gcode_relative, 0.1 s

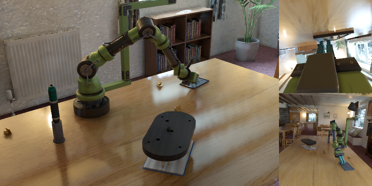R 89 581 27, -27 78 -56, -94 -33 -1, 11. Camera 1268 -612 718, -74 52 -42, 58 81 -2

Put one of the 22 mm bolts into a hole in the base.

G91 G1 X0.1 Y-0.1 Z-1.4
